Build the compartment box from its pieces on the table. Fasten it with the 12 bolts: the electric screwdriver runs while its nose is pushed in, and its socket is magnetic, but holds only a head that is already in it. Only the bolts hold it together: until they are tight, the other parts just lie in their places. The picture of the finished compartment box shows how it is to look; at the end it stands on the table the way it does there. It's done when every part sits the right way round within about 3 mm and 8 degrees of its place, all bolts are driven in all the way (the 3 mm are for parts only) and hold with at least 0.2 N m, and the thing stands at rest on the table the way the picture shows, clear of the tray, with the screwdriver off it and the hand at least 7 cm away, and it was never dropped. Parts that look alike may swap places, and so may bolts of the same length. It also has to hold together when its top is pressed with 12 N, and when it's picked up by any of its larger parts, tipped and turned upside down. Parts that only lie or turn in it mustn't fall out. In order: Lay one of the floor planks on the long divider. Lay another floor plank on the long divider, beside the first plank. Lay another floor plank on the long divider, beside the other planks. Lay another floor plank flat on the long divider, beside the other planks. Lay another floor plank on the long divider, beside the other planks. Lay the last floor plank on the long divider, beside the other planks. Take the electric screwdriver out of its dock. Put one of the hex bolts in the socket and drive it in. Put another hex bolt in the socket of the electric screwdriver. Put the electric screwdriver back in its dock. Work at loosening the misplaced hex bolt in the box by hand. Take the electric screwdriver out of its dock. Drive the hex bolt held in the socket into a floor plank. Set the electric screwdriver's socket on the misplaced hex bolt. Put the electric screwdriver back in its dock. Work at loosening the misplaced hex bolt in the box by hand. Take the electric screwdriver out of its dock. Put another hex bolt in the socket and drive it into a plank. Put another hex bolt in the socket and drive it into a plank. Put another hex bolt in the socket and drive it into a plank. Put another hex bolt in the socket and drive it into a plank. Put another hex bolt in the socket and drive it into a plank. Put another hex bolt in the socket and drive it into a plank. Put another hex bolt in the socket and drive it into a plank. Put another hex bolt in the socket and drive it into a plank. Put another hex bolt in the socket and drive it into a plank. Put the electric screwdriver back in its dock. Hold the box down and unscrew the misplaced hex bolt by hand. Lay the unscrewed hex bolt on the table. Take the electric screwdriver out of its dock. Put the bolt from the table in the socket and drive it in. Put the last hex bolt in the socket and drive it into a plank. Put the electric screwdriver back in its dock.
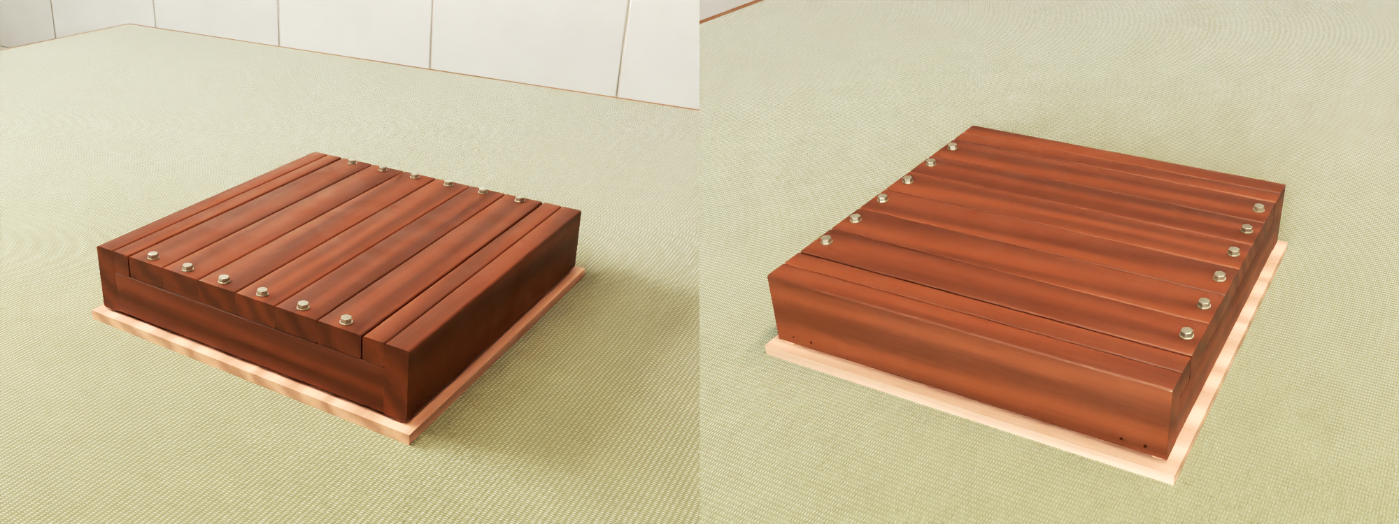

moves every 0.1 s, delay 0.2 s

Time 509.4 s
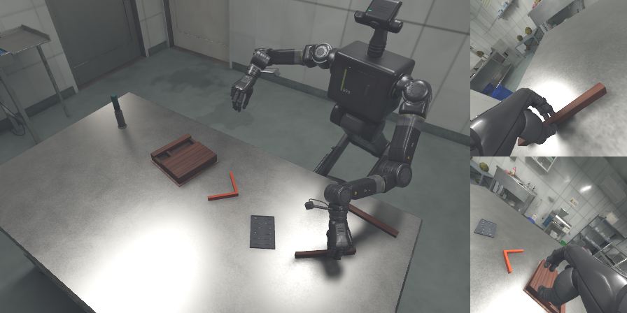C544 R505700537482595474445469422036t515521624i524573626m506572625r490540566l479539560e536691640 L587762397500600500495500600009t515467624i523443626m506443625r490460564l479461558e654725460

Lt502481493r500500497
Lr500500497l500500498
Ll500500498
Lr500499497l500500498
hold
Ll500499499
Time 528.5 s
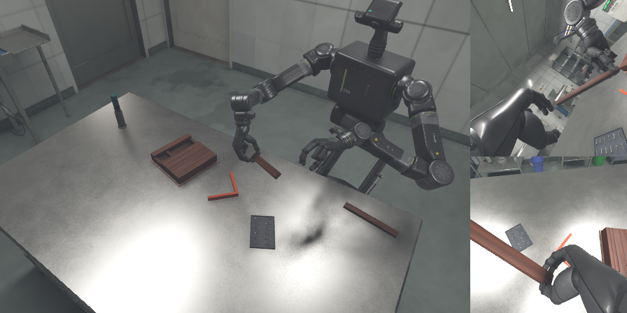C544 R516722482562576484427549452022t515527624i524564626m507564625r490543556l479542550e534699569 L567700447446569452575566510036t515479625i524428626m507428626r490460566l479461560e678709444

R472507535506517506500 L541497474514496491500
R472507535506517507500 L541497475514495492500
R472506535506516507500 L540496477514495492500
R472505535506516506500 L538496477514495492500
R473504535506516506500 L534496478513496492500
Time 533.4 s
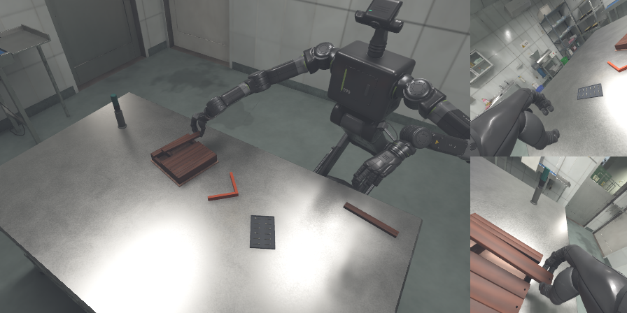C544 R454749553492599493430499572022t516527624i524564625m507564625r490543556l479542550e528702596 L605700424473595485584531545036t515479625i524428626m507428626r490460566l479461560e715682444

hold
Rm498488495
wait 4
Rm500488496
hold
hold
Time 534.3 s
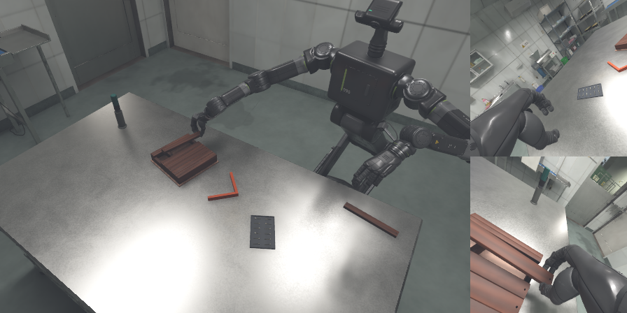C544 R454749553492599493430499572022t515527624i524564625m506564625r490543556l479542550e528702596 L605700424473595485584531545036t515479625i524428626m507428626r490460566l479461560e715682444

hold
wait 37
R501501501
R501505502499499500500
R501508502499498499500
R501508501500499499500
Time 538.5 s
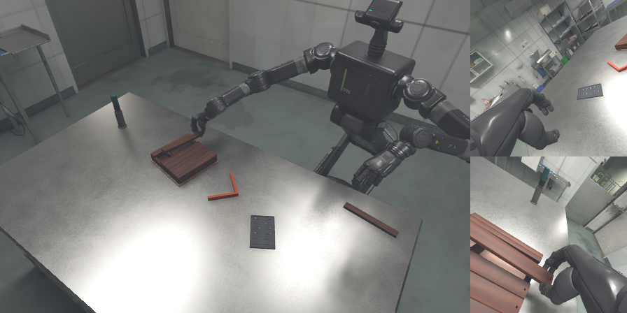C544 R454750553492599493430499572022t515527624i524564625m506564626r490543556l479542550e529702596 L605700424473595485584531545036t515479625i524428626m507428626r490460566l479461560e715682444

R501508500501499499500
R501508500501499499500
R501506500
R501504499500499499500
R501503499501499499500
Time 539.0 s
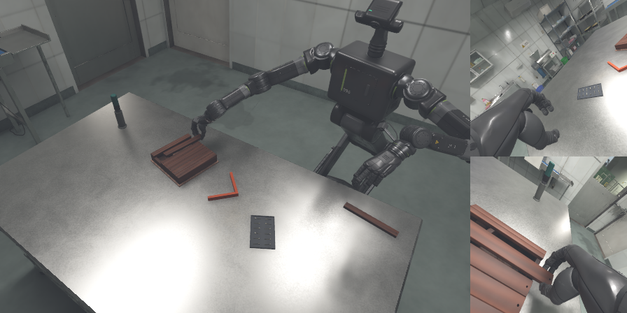C544 R455754553494600493429500570022t515527624i524564625m506564626r490543556l479542550e529703596 L605700424473595485584531545036t515479625i524428626m507428626r490460566l479461560e715682444

hold
R501500500
R501499500500500500500t504529489i497481493m499487495
Rt502515495i498490497m500493497
Rt499500500i499500500m500500499
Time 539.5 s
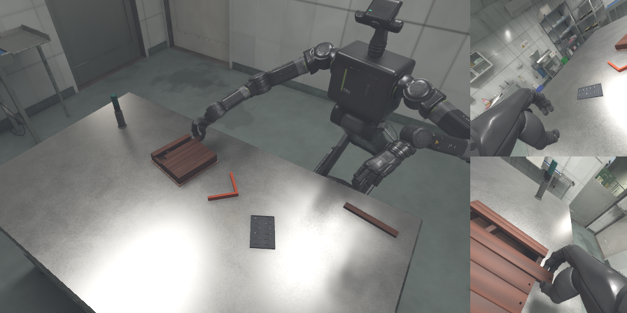C544 R455756553495600495428500569016t516531623i524562625m506562625r490543556l479542550e529704594 L605700424473595485584531545036t515479625i524428626m507428626r490460566l479461560e715682444

Rt499497500i500502500m500502500
Rt500497500i501503500m500503500
Rt500497500i501503500m500503500
Rt500497500i500503500m500503500
Rt500494500i500506500m500507500r500498503l500499503
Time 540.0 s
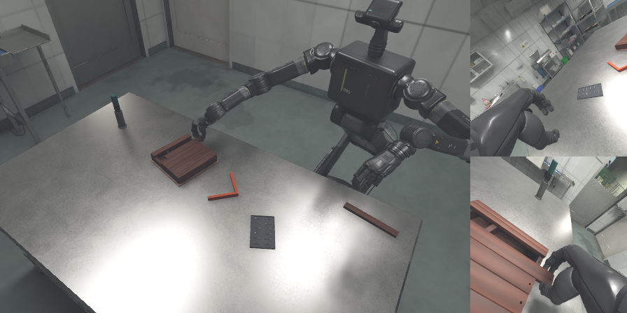C544 R455756552496600495428500569022t516528624i524564625m506565625r490543556l479542550e529704594 L605700424473595485584531545036t515479625i524428626m507428626r490460566l479461560e715682444

Ri500506500r500499505l500497505
Rt499497501i500504500r500499505l500497506
Rr500499506l500499505
Rr500499505l500500504
Rr500499504
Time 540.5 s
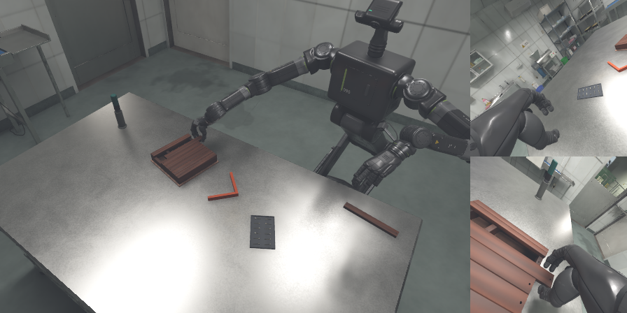C544 R455756552496600495428500569035t515522624i524571625m506572625r490542560l479539555e529704594 L605700424473595485584531545036t515479625i524428626m507428626r490460566l479461560e715682444

hold
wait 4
R505498505
R510498510
R515499515
R517500516
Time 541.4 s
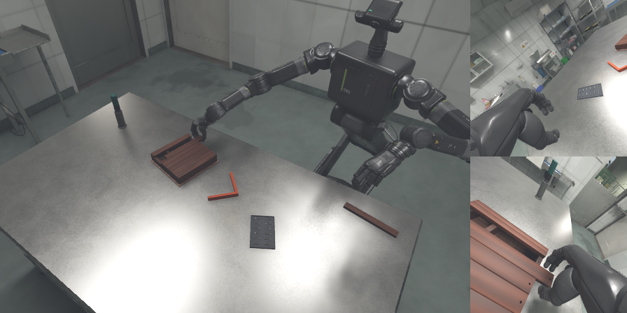C544 R456756553496600495428500569035t515522625i524571625m506572625r490540566l479539559e530704595 L605700424473595485584531545036t515479625i524428626m507428626r490460566l479461560e715682444

R517502513498500502500e503504528
R515504507495501505500
R513505500493501507500
R511505496492501508500
R506504493493501507500
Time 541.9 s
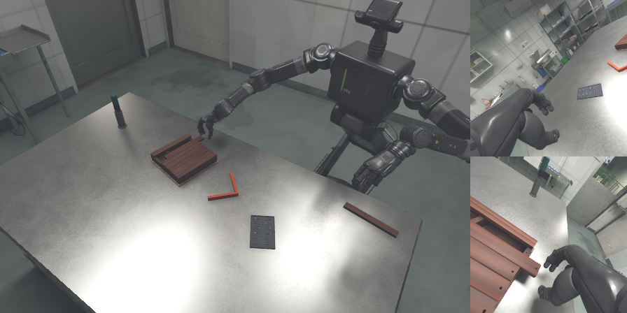C544 R463757559492599492428500570035t515522625i524571625m506572625r490540566l479539559e531707608 L605700424473595485584531545036t515479625i524428626m507428626r490460566l479461560e715682444

R500503492496501504500
R495501491498500502500
R493499490499500501500
R492497491
R493498491
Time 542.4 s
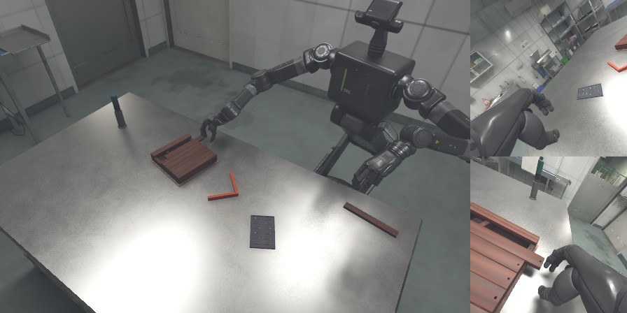C544 R465759555482597482429500571035t515522625i524571625m506572625r490540566l479539559e533710611 L605700424473595485584531545036t515479625i524428626m507428626r490460566l479461560e715682444

R493498492
R494499491
R494499493
R495499495
R496499497
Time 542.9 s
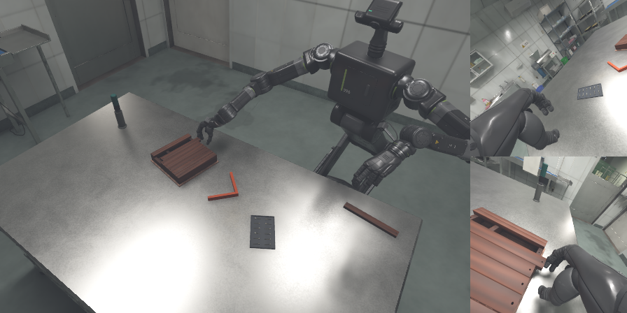C544 R461759550482597482429500571035t515522625i524572625m506572625r490540566l479539559e532710605 L605700424473595485584531545036t515479625i524428626m507428626r490460566l479461560e715682444

R497499498
R497498498
R498498498
hold
hold
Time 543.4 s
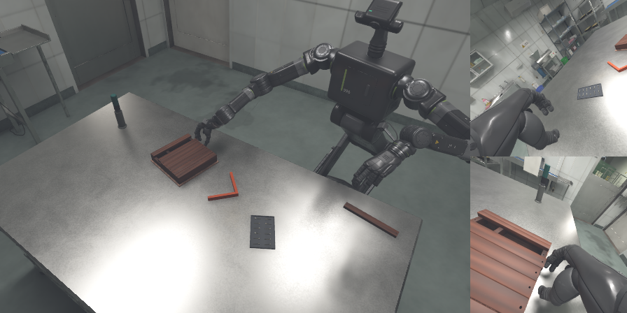C544 R459759548482597482429500571035t515522625i524571625m506572625r490540566l479539559e532709601 L605700424473595485584531545036t515479625i524428626m507428626r490460566l479461560e715682444

hold
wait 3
R503498503
R506496505
R507487506
R506475505
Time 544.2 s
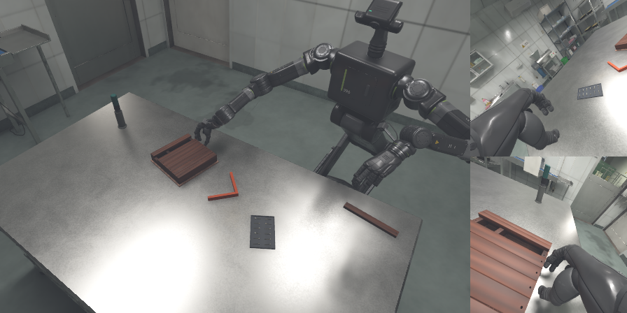C544 R459758548482597482429500571035t515522625i524571625m506572625r490540566l479539559e532709601 L605700424473595485584531545036t515479625i524428626m507428626r490460566l479461560e715682444

R503464504e494486508
R500460502
R499465502
R500475501
R501487501
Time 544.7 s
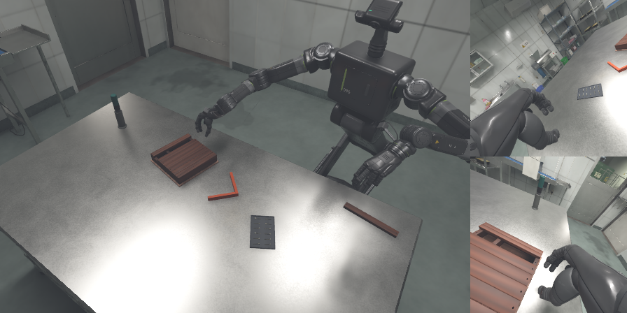C544 R460743550481597482429500571035t515522625i524571625m506572625r490540566l479539559e530705605 L605700424473595485584531545036t515479625i524428626m507428626r490460566l479461560e715682444

R500494500
hold
hold
R501499501
hold
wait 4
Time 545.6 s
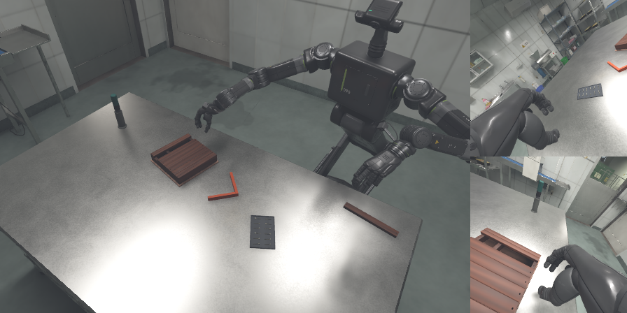C544 R460739550482597482429500571035t515522625i524571625m506572625r490540566l479539559e529703605 L605700424473595485584531545036t515479625i524428626m507428626r490460566l479461560e715682444

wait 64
Rt500499500i500501500m500501500
R506497497501498500500t500496500i500505500m500504500
R513495492501494500500m500504500
R522494487502489499500
R527494484503486499500
R533495481504484499500e500500505
R537497478504482499500
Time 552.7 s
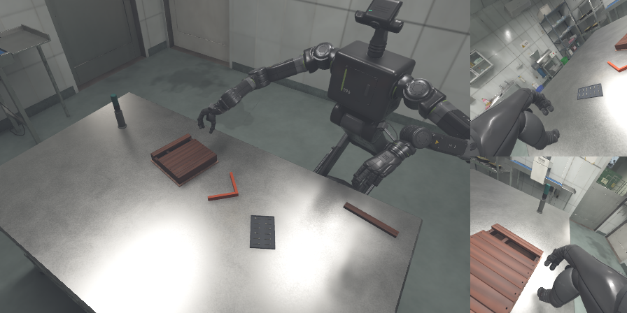C544 R467737546484597483422499563043t515518625i524576625m506576625r490540566l479539559e529703607 L605700424473595485584531545036t515479625i524428626m507428626r490460566l479461560e715682444

R538499477504481499500
R536499478504481498500
R535499478504482498500
R535498477504482499500e499500495
R537499476504481499500 Le501497500
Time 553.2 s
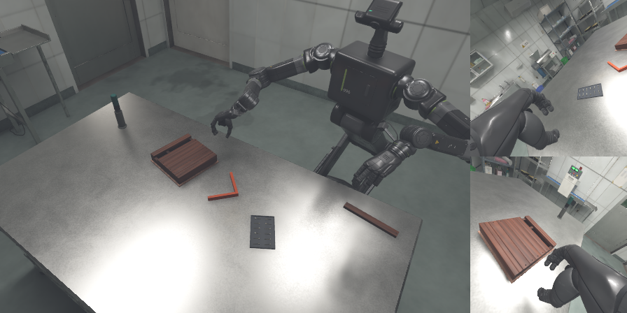C544 R485736535491599486406496535044t515518625i524576625m506576625r490540566l479539559e530704608 L605700424473595485584531545036t515479625i524428626m507428626r490460566l479461560e715682444

R537500477504481498500
R538501476504481498500
R537501476504481499500
R537499476504481499500
R536499478504481499500
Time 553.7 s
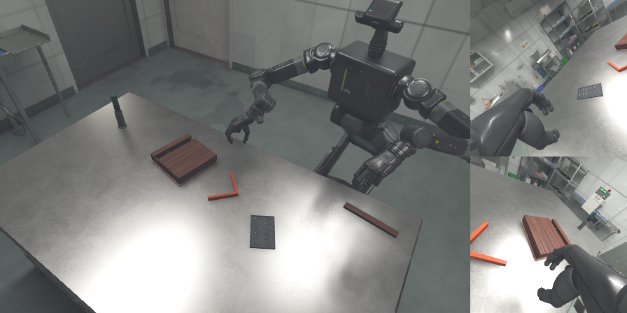C544 R504737523497600492400497501044t515518625i524576625m506576625r490540566l479539559e530705604 L605700424473595485584531545036t515479625i524428626m507428626r490460566l479461560e715681444

R534499480504482498500
R529499484503485498500e500499487
R522499488502489499500
R515499491501492500500
R508499495
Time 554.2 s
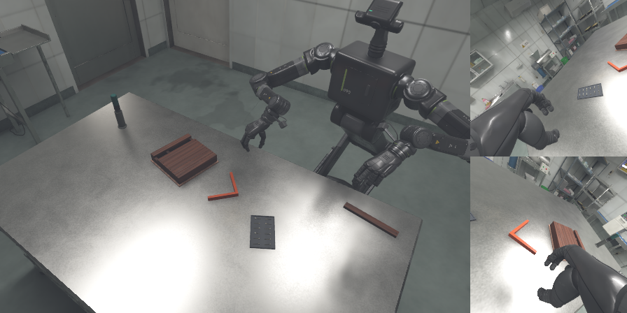C544 R521737513500600498404499471044t515518625i524576625m506576625r490540566l479539559e531706596 L605700424473595485584531545036t515479625i524428626m507428626r490460566l479461560e715681444

hold
R501499501500500499500
hold
hold
B499501502
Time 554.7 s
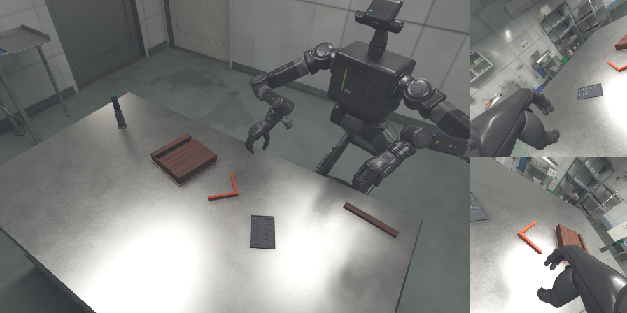C544 R524737511500600499406500466044t515518625i524576625m506576625r490540566l479539559e531707594 L605700424473595485584531545036t515479625i524428626m507428626r490460566l479461560e715681444

B494507513
B487517531
B479526548
B474532558
B472534561
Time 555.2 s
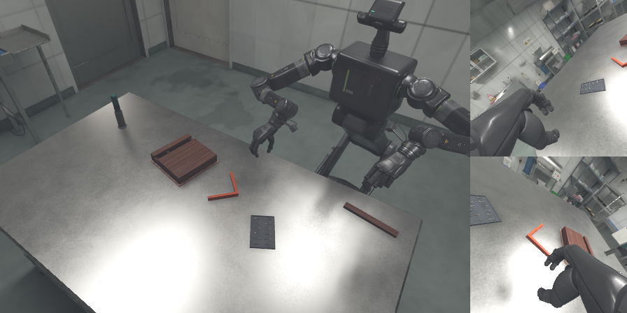C544 R532737503502600499408501461044t515518625i524576625m506576625r490540566l479539559e533707588 L618700421475595483581530550036t515479625i524428626m507428626r490460566l479461560e724681446

B475530555
R496501501500500500500 B481523544
B489513526
B495507513
B496510516
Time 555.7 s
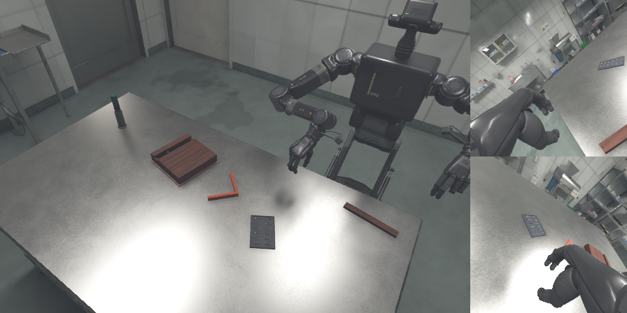C544 R566736481500600499417500444044t515518625i524576625m506576625r490540566l479539559e551707563 L666700416477595479570531564036t515479625i524428626m507428626r490460566l479461560e766681462

B492520533
B486531550
B482537558
B482539559
B484535554
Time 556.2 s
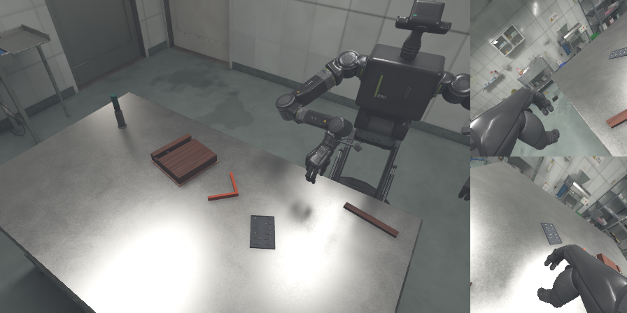C544 R587737466501600499425501434044t515518625i524576625m506576625r490540566l479539559e561707549 L694700415481595476562531573036t515479625i524428626m507428626r490460566l479461560e786681472

B488526542
B493514524
hold
hold
hold
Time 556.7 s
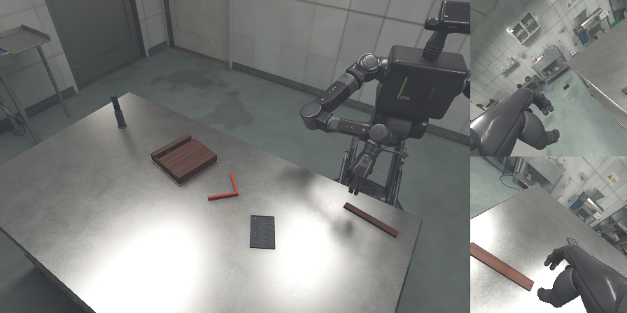C544 R619736454500600500435500424044t515518625i524576625m506576625r490540566l479539559e582706529 L733700419484595473550531581036t515479625i524428626m507428626r490460566l479461560e816681491

hold
hold
hold
hold
hold
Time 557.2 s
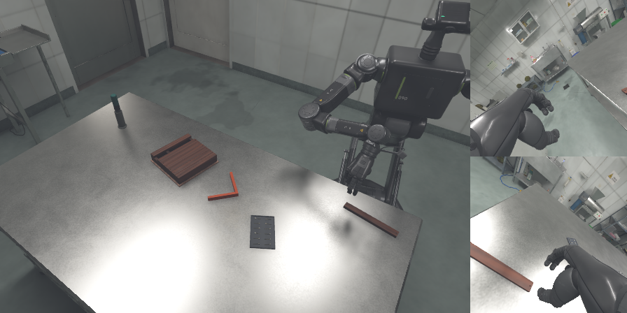C544 R618737453501600500435500424044t515518625i524576625m506576625r490540566l479539559e582707529 L731700418484595473550531581036t515479625i524428626m507428626r490460566l479461560e816681491

hold
hold
hold
R500503501
R499511501
R499520501
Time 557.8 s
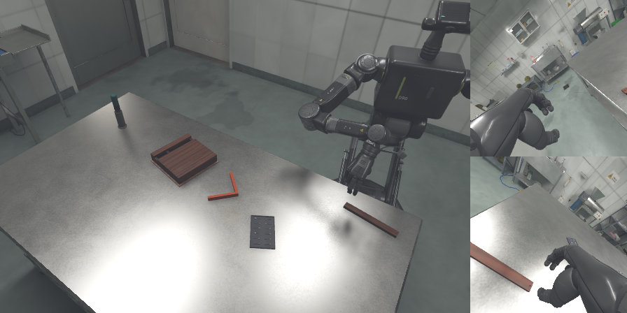C544 R618737453501600500435500424044t515518625i524576625m506576625r490540566l479539559e582707529 L731700419484595473550531581036t515479625i524428626m507428626r490460566l479461560e816681491

R499525501
R499528501
R499528501
R499525501
R500519502
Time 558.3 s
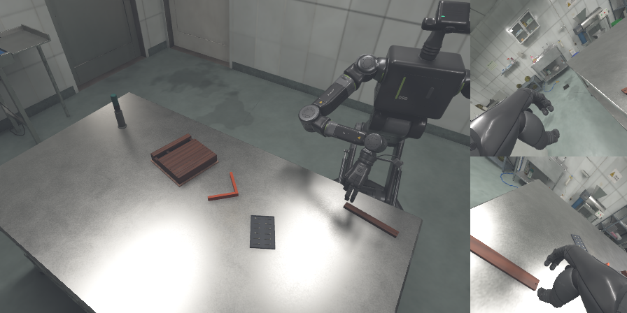C544 R617748453501600500435500424044t515518625i524576625m506576625r490540566l479539559e583711531 L731700419484595473550531581036t515479625i524428626m507428626r490460566l479461560e816681491

R499511502
R499504501
hold
hold
R500499501
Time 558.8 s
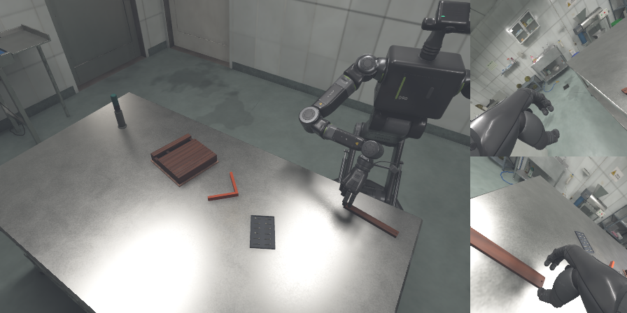C544 R617756454501600500435500424044t515518625i524576625m506576625r490540566l479539559e584714534 L731700419484595473550531581036t515479625i524428626m507428626r490460566l479461560e816681491

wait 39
R499500501
R499505500
R498510500e500500500
R498514500
R497515501500501501500
R499514501
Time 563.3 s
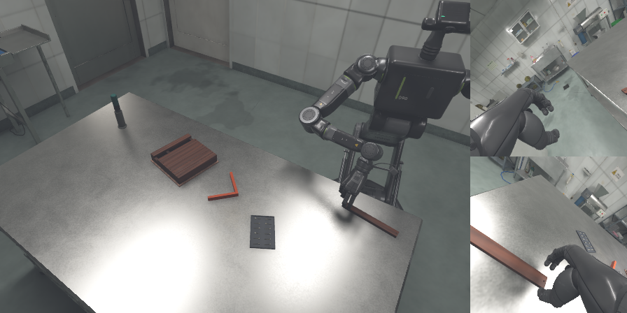C544 R617759453501600500435500424044t515518625i524576625m506576625r490540566l479539559e584714534 L731700419484595473550531581036t515479625i524428626m507428626r490460566l479461560e816681491

R500512501
R500508501
R500504501
R499501501
hold
